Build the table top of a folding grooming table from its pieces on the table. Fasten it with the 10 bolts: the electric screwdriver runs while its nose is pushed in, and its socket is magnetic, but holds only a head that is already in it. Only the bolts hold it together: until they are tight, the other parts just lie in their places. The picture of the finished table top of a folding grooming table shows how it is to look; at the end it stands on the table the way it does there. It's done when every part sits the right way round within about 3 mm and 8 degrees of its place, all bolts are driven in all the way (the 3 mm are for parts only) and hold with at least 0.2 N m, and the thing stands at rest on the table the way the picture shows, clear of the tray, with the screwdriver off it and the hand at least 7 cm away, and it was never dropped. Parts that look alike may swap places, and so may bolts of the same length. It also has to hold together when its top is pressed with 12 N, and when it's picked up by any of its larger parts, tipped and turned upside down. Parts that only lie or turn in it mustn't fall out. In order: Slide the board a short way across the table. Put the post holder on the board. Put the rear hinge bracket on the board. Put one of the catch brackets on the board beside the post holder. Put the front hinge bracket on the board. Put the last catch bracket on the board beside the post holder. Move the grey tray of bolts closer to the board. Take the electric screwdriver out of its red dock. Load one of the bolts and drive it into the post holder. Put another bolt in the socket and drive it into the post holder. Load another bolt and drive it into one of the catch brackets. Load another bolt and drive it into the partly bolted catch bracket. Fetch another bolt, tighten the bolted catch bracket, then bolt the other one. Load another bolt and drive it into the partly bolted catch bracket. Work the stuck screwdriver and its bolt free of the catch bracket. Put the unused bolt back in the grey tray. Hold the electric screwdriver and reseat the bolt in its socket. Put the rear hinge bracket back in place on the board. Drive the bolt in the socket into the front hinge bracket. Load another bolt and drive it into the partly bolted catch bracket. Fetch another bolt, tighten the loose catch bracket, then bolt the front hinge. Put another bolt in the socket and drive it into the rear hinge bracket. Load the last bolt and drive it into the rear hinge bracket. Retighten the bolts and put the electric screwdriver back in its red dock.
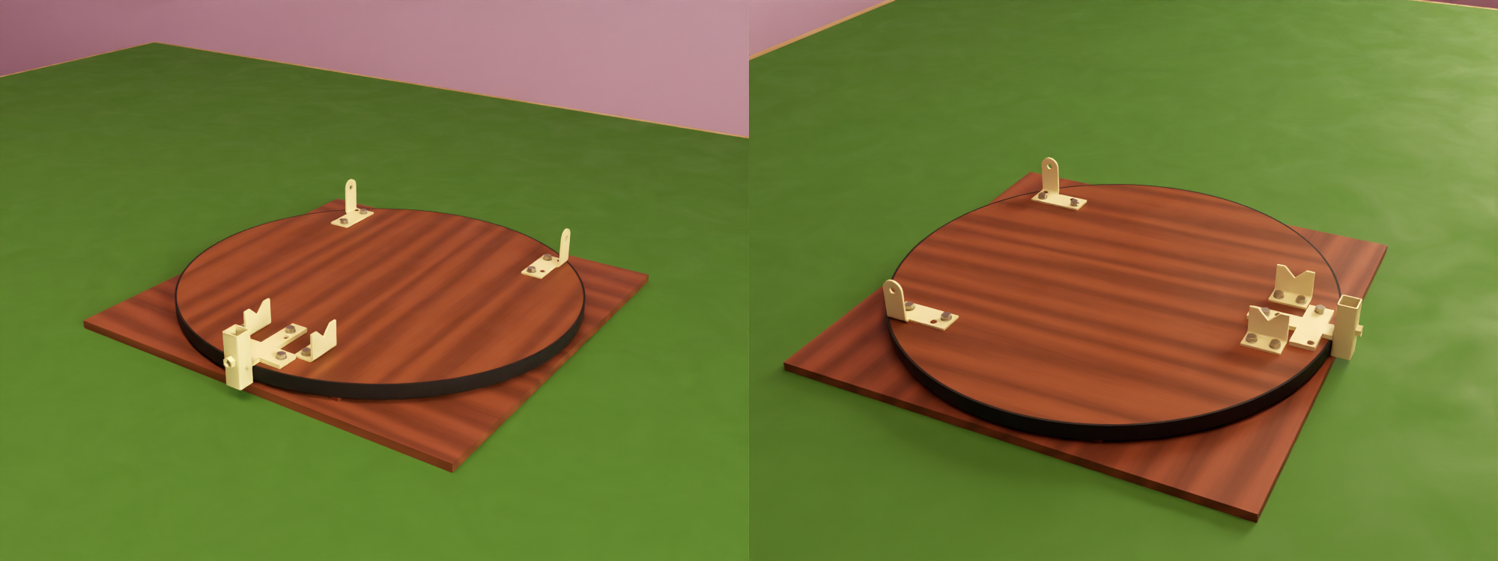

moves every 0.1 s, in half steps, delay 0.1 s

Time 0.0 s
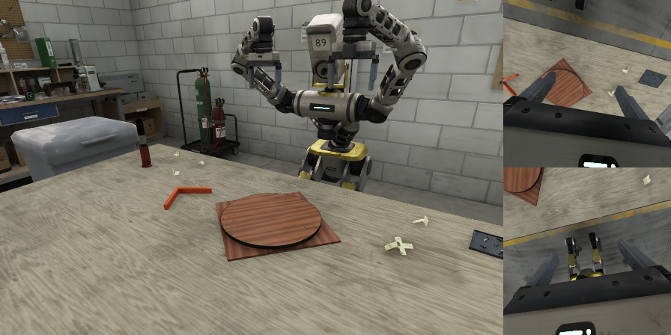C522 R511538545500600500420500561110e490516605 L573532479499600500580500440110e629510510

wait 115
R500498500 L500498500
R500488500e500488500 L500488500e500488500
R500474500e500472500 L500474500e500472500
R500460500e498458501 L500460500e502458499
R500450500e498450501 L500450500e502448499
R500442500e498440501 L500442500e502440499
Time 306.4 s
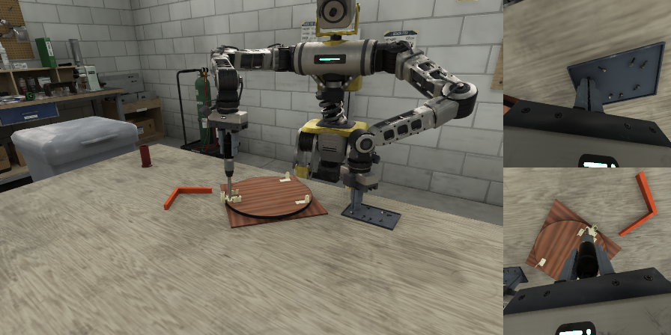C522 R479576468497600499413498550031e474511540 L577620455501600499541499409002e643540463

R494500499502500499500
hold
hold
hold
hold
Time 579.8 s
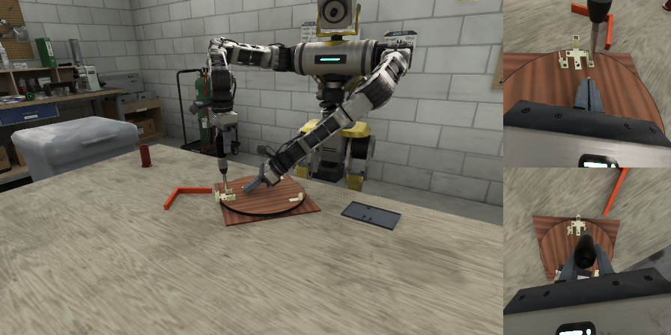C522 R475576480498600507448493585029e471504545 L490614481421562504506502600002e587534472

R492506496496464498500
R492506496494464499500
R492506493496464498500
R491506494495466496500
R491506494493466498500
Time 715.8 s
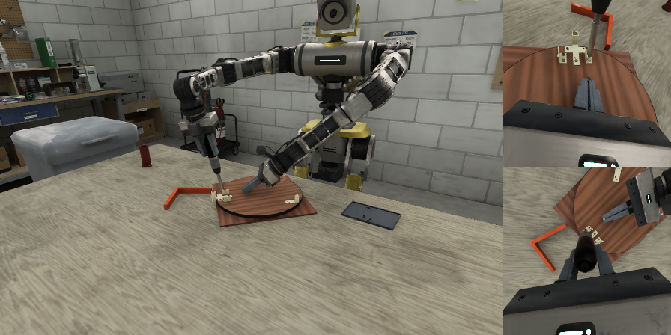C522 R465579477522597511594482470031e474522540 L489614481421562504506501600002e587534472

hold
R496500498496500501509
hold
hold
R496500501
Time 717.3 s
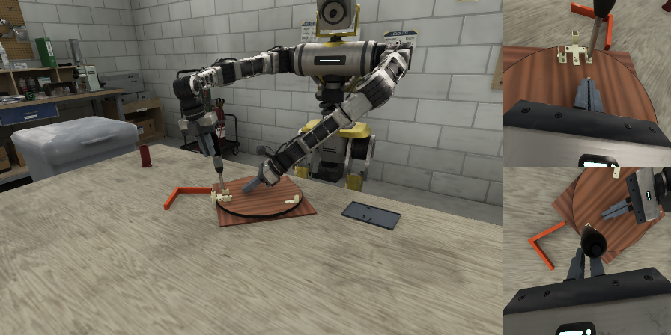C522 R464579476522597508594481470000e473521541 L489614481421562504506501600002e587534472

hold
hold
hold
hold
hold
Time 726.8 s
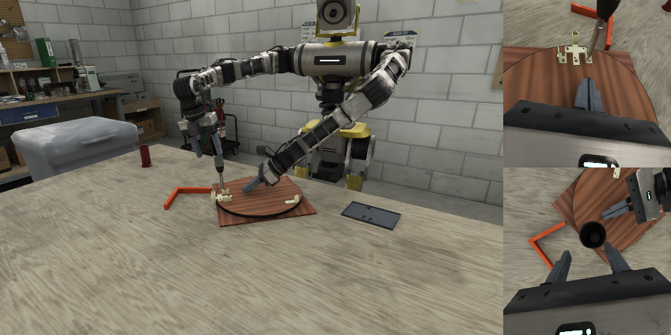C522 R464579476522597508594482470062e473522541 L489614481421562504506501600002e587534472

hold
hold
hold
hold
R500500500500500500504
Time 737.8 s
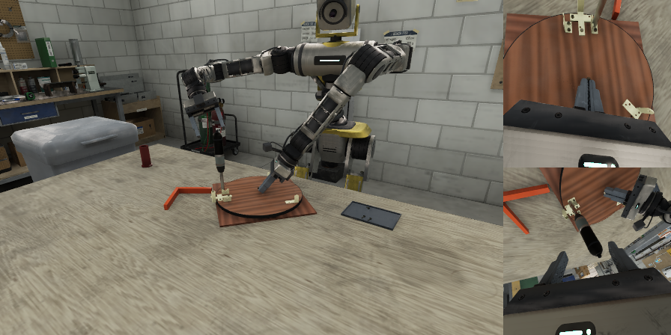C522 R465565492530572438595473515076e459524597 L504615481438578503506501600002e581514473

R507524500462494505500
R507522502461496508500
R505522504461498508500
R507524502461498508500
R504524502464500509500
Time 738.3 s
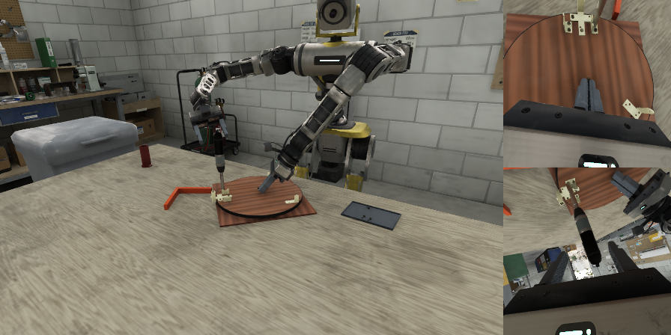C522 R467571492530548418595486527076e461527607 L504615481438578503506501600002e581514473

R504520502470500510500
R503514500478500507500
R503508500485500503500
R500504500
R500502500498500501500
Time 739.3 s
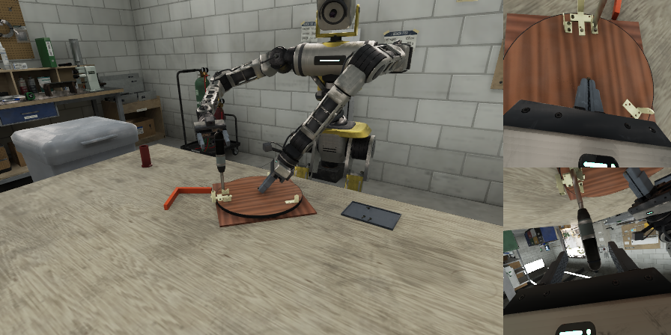C522 R467576493527529408596499528076e465536610 L504615481438578503506501600002e581514473

hold
hold
hold
hold
hold
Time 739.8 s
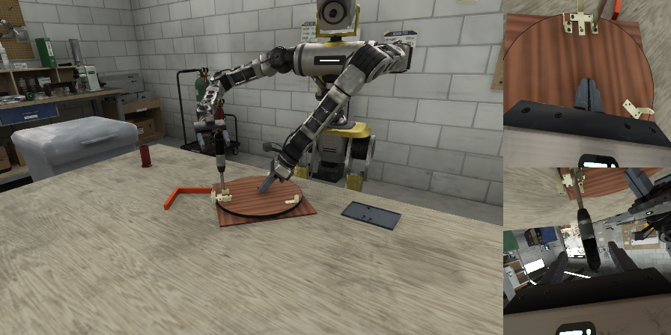C522 R467576493527529408596499528076e465536610 L504615481438578503506501600002e581514473

hold
hold
hold
hold
hold
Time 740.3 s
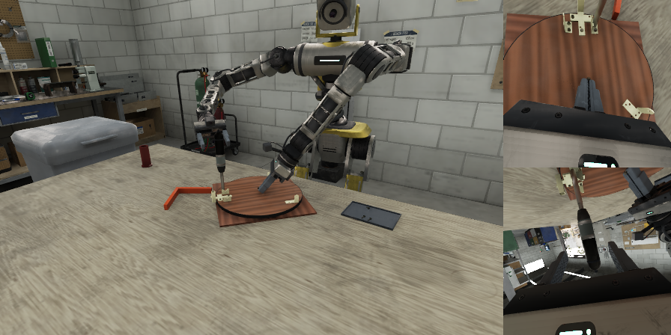C522 R467576493527529408596499528076e465536610 L504615481438578503506501600002e581514473

hold
hold
hold
hold
hold
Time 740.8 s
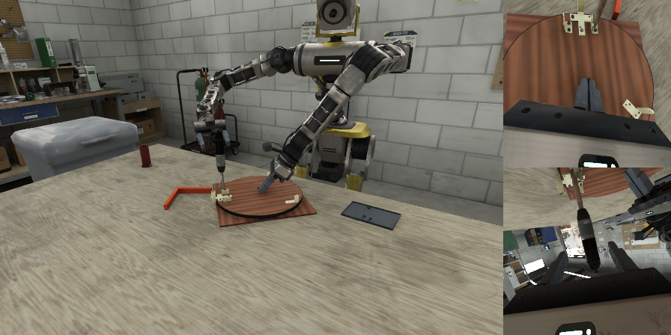C522 R467576493527529408596499528076e465536610 L504615481438578503506501600002e581514473

hold
hold
hold
hold
hold
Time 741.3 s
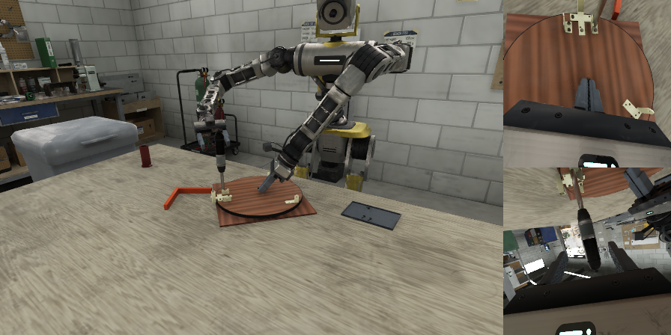C522 R467576493527529408596499528076e465536610 L504615481438578503506501600002e581514473

hold
hold
hold
hold
hold
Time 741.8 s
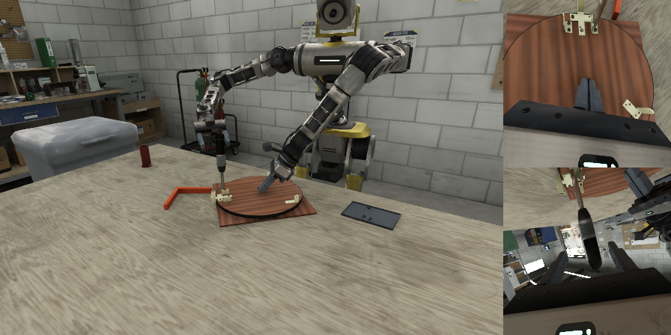C522 R467576493527529408596499528076e465536610 L504615481438578503506501600002e581514473

hold
hold
hold
hold
hold
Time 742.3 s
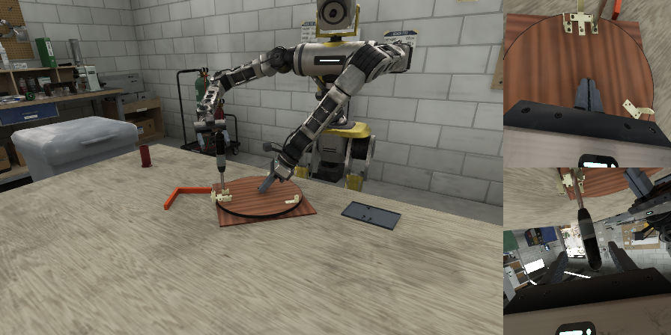C522 R467576493527529408596499528076e465536610 L504615481438578503506501600002e581514473

hold
hold
hold
hold
hold
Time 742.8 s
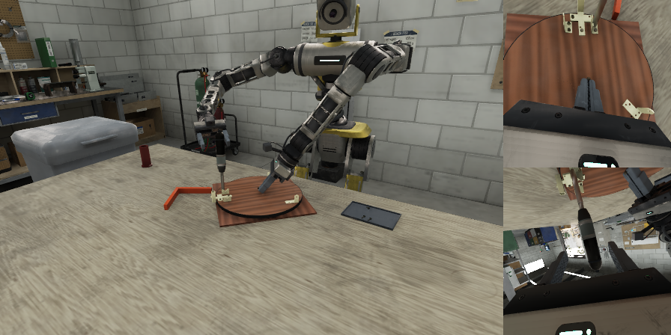C522 R467576493527529408596499528076e465536610 L504615481438578503506501600002e581514473

hold
hold
hold
L500502500
L500508500
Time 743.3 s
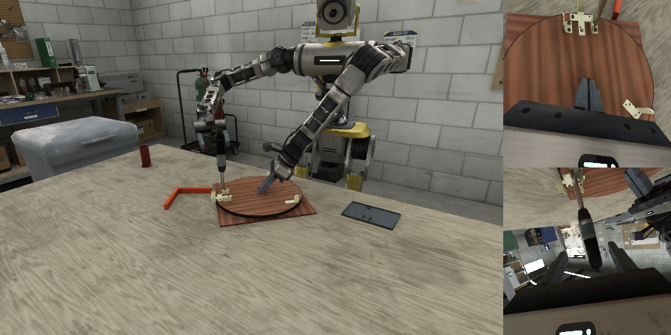C522 R467576493527529408596499528076e465536610 L504615481438578503506501600002e581514473

L500514500
L500518500
L500522500
hold
L503524500
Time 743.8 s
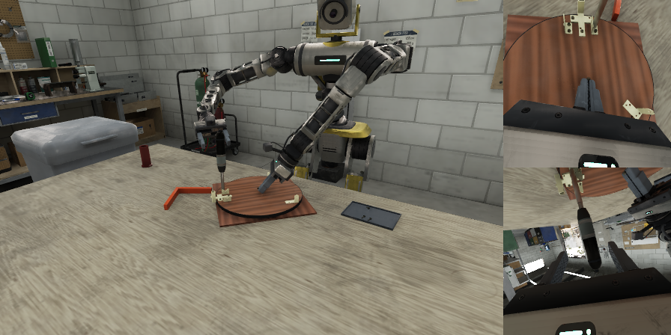C522 R468576493527529408596500528076e465536610 L503615481437578503506501600002e582515473

hold
hold
L501526502
hold
hold
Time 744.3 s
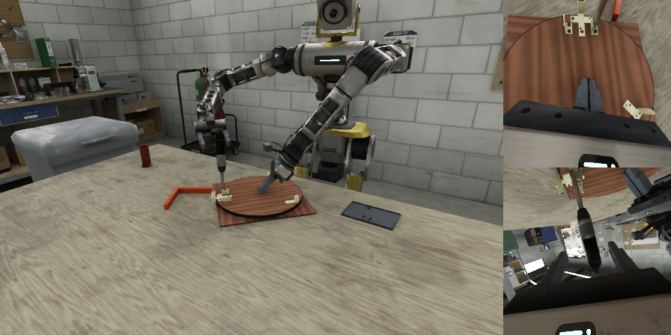C522 R468576493527529408596500528076e465536610 L503615481437577503506501600002e582515473

hold
hold
L503524500
hold
L503526500
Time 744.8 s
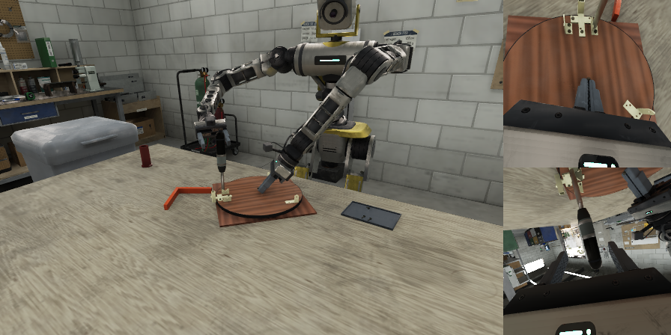C522 R468576493527529408596500528076e465536610 L503615481437577503506501600002e582515473

hold
hold
hold
hold
hold
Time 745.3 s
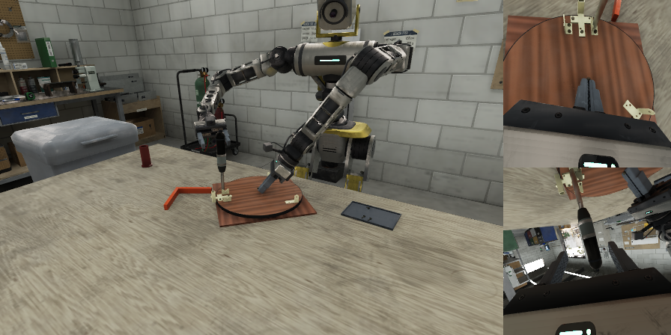C522 R468576493527529408596500528076e465536610 L503615481437577503506501600002e582515473

hold
hold
hold
hold
hold
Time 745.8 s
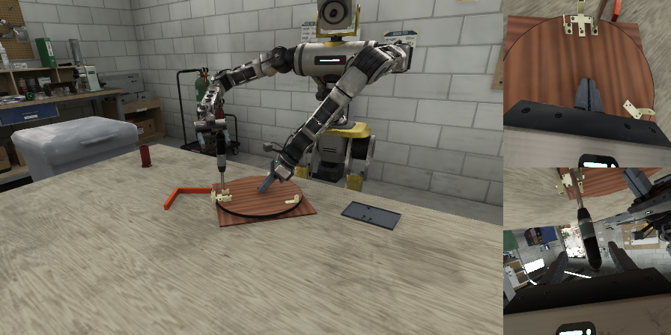C522 R468576493527529408596500528076e465536610 L503615481437577503506501600002e582515473

hold
hold
hold
hold
hold
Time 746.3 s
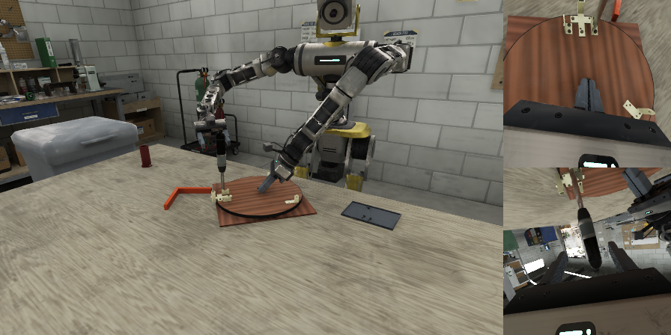C522 R468576493527529408596500528076e465536610 L503615481437577503506501600002e582515473

hold
hold
hold
hold
hold
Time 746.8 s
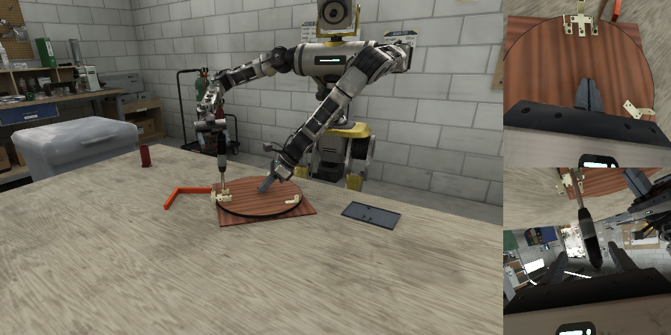C522 R468576493527529408596500528076e465536610 L503615481437577503506501600002e582515473

hold
hold
hold
hold
hold
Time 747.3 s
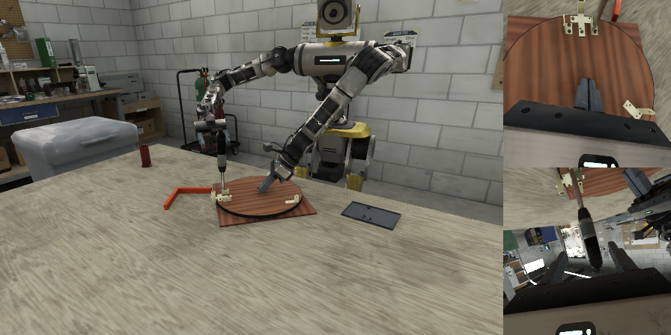C522 R468576493527529408596500528076e465536610 L503615481437577503506501600002e582515473

hold
hold
hold
hold
hold
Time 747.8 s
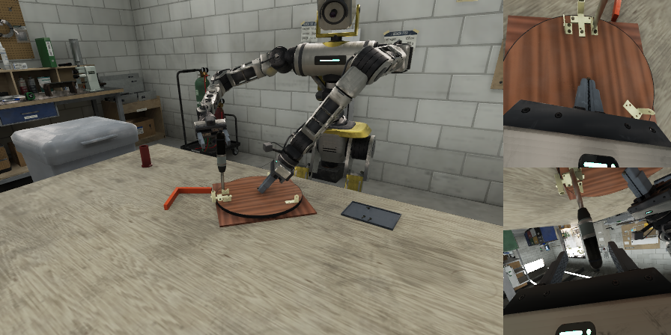C522 R468576493527529408596500528076e465536610 L503615481437577503506501600002e582515473

hold
hold
hold
hold
R499502496
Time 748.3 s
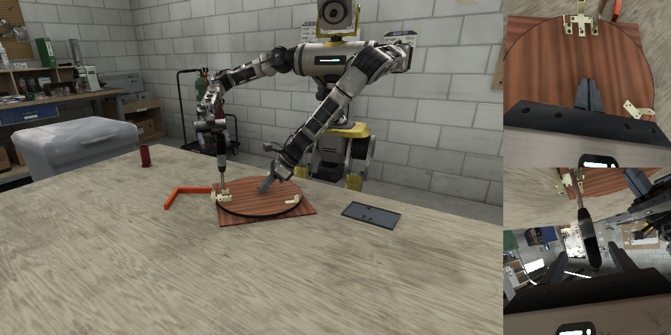C522 R468576493527529408596500528076e465536610 L503615481437577503506501600002e582515473

R501504492
R504506485501500502500
R508510477501500504500
R513512471502500506500
R515512467502502506500
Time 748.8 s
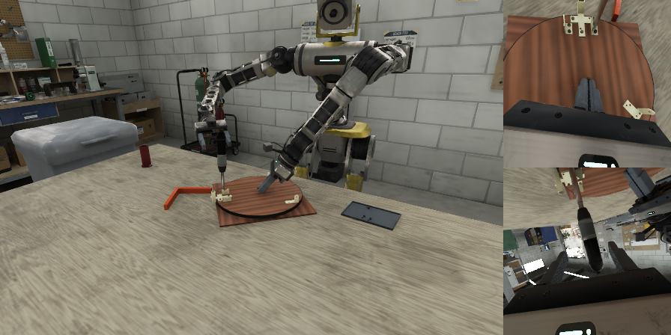C522 R469576491527529408596501528076e465538608 L503615481437577503506501600002e582515473

R515510467501502504500
R514512468502500503500
R509512469
R508512470
R507512472500500500503
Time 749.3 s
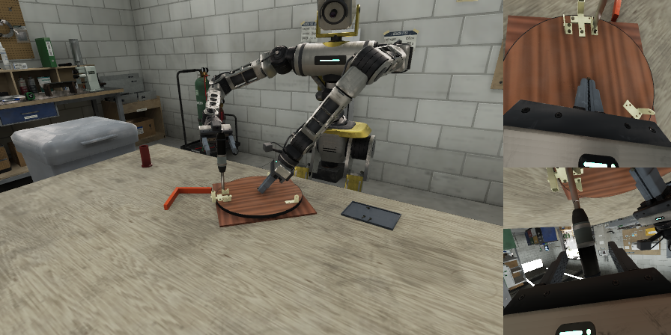C522 R473579482525531408596505528076e464540601 L503615481437577503506501600002e582515473

R505510476
R503510483500500500496
R499506491
hold
R499502498502500499486
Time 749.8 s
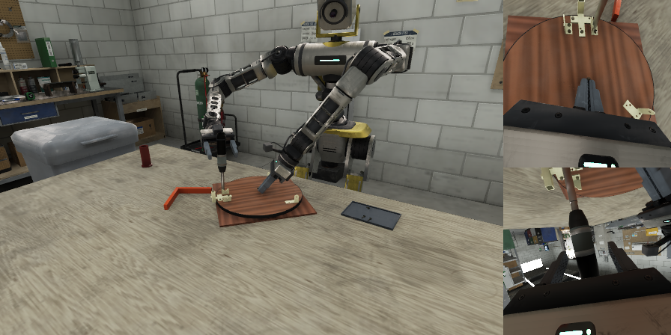C522 R475581477525531408596505528075e464542596 L503615481437577503506501600002e582515473

hold
R499504496
hold
R498504497500500500472
hold
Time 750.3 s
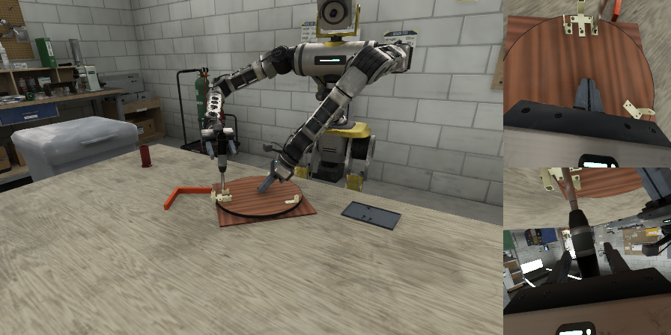C522 R475581477525532409596505528061e464542596 L503615481437577503506501600002e582515473

hold
R498502497
R498502497500500500477
hold
hold
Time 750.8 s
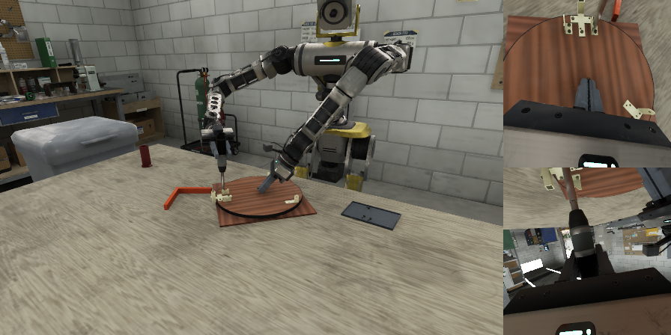C522 R475581477525531408596505528031e464542596 L503615481437577503506501600002e582515473

hold
hold
hold
hold
hold
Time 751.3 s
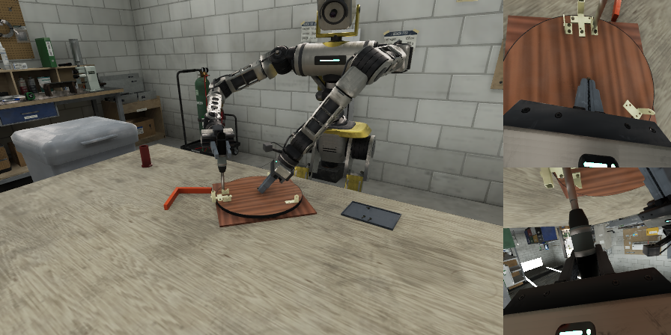C522 R475580477525530408596506528030e464543596 L503615481437577503506501600002e582515473

hold
hold
R498504501504500499490
R497504502504500499490
R497504502504500499490
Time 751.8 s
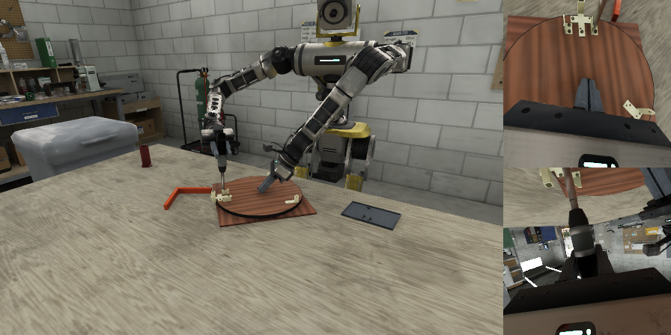C522 R475580477525530408596506528030e464543596 L503615481437577503506501600002e582515473

R497504502504500499490
R497504502504500499490
R497504502504500499490
R497506502504500499490
R497506502504500499490
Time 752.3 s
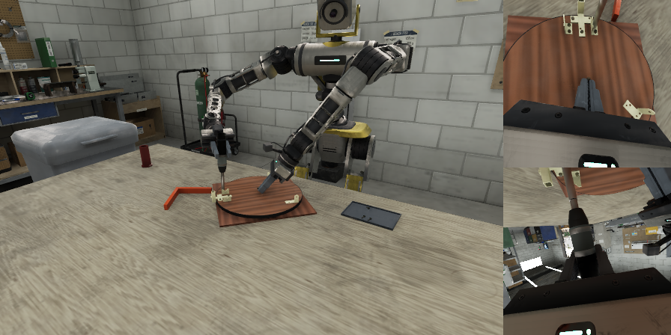C522 R475580477525529408596506528030e464544596 L503615481437577503506501600002e582515473

hold
hold
hold
hold
hold
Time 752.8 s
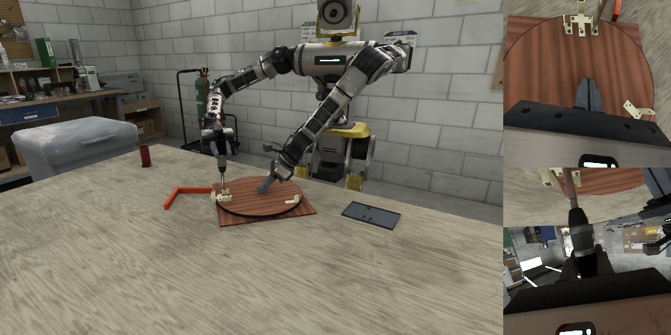C522 R475580477525529408596506528030e464544596 L503615481437577503506501600002e582515473

hold
hold
R497506502506500498500
R494506502
R491506501506500495500
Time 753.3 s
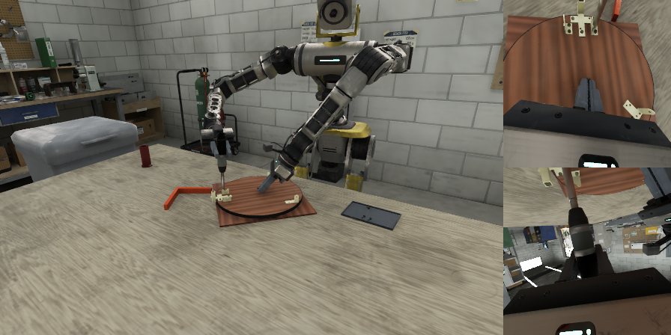C522 R475580477525530408596505528030e464543596 L503615481437577503506501600002e582515473

R490508500507500492500
R490508500507500492500
R490508500507500492500
R487508499507500492500
R487510499509500491500
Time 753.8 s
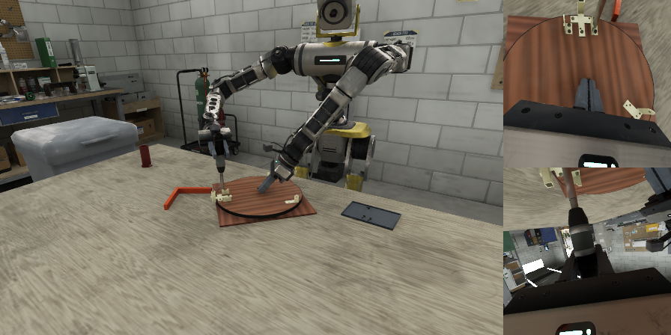C522 R473580476527529408596501528030e464544595 L503615481437577503506501600002e582515473

R487510499509500491500e492484493
R487510499509502491500
R486508501509500489500
R484510499509500489500
R486510501509500489500
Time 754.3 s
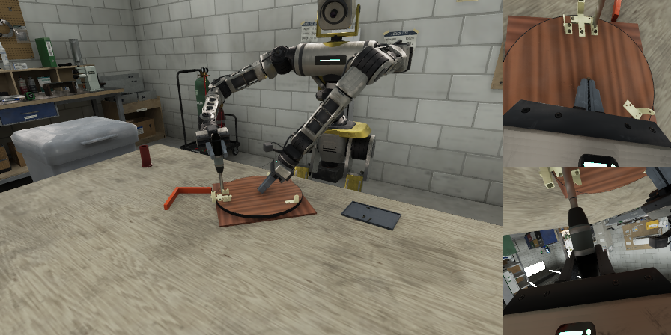C522 R471580476528529409596496528030e464543594 L503615481437577503506501600002e582515473

R486510501509502491490
R486510501509502491490
R487510499509500491490
R487510499510500493490
R488510501508500494500
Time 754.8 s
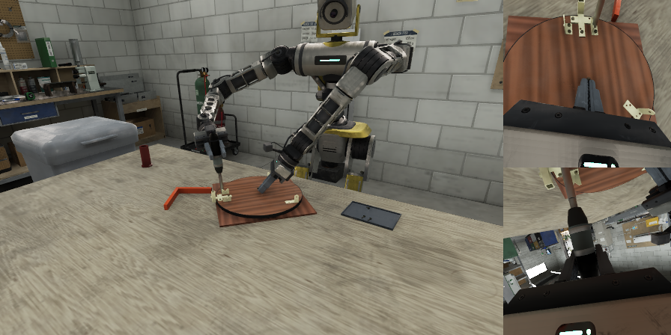C522 R471580475529529409596492528030e464543593 L503615481436577503506501600002e582515473

hold
R487510499508502494490
R487512499508502494470
R488510501
hold
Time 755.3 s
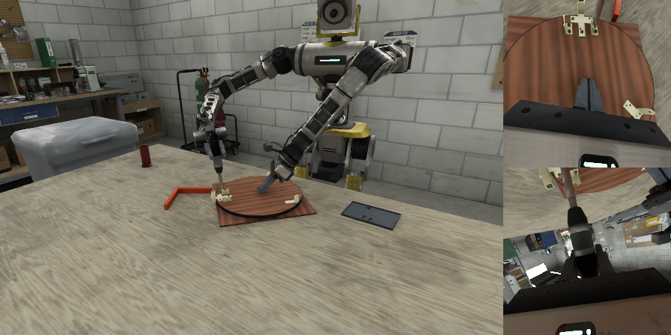C522 R471580475529529409596492528031e464543593 L503615481436577503506501600002e582515473

hold
hold
hold
hold
hold
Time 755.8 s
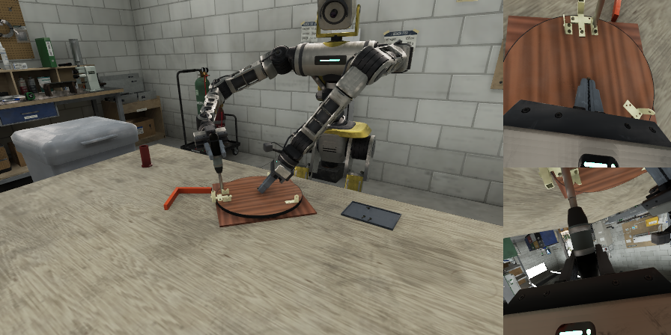C522 R471580475529529409596493528030e464544593 L503615481436577503506501600002e582515473

hold
hold
R487512499
R486512501510500493500
R483512500510500490500
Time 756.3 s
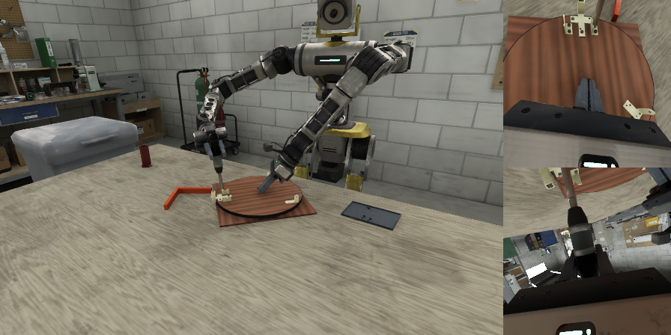C522 R471580475529529409596493528030e464544593 L503615481436577503506501600002e582515473

R482514499511502487500
R479514498512502486500
R478514497511502485500
R476514498511502485500
R478512497512500486500
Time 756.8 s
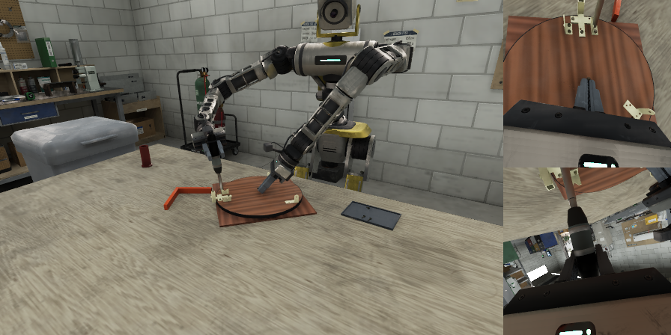C522 R469580475531529409595487528031e464544592 L503615481436577503506501600002e582516473

R479514495511500487500
R498502497500502500500 L498506497502500499500
hold
hold
R495504496500500497500
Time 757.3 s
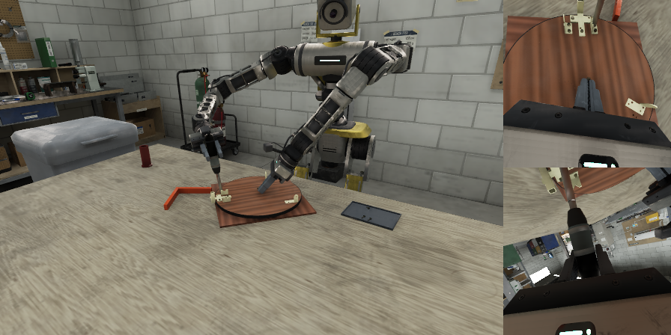C522 R468580475531530410595485528031e463543592 L503615480436577503506501600002e582516472

L501504502
hold
hold
hold
hold
